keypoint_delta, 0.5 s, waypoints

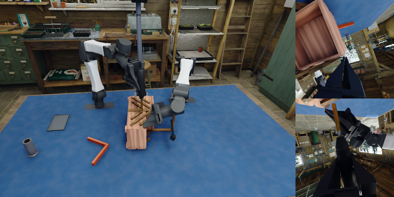R -19 413 716, 60 28 -74, 78 -1 63, 35. L 1 578 636, -95 30 -3, -14 -54 -83, 3. Camera 744, 1 55 83, 100 -2 0

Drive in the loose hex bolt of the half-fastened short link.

R496509531509507509493507497 L500500500500498496501502504
